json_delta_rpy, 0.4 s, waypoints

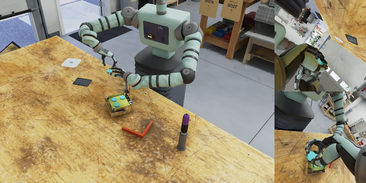R 450 -120 233, 0 1 -100, -42 91 1, 43, tips 12 12 105, 20 67 105, 5 67 105. L 451 -114 185, 42 -91 6, 90 42 9, 23, tips 12 -20 104, 19 -51 104, 5 -59 105. Base. Camera 1424 748 1026, -65 -45 -61, -56 83 0

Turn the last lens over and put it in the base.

{"right": {"position": {"x": 3.1, "y": 0.2, "z": -39.0}, "rotation": {"roll": 2.1, "pitch": 1.6, "yaw": 0.0}, "grip": 0.54, "thumb": {"thumb_x": 0.2, "thumb_y": 0.5, "thumb_z": 0.0}, "index": {"index_x": 0.0, "index_y": 0.2, "index_z": 0.0}, "middle": {"middle_x": 0.0, "middle_y": -0.2, "middle_z": 0.0}}, "left": {"position": {"x": 0.0, "y": 0.1, "z": 0.0}, "grip": 0.10, "thumb": {"thumb_x": -0.5, "thumb_y": -8.9, "thumb_z": -1.9}, "index": {"index_x": 0.2, "index_y": -0.1, "index_z": -0.3}, "middle": {"middle_x": 0.4, "middle_y": 7.4, "middle_z": -2.1}}, "base": {"forward": 0.0, "left": 0.2, "turn_left": 0.0}}
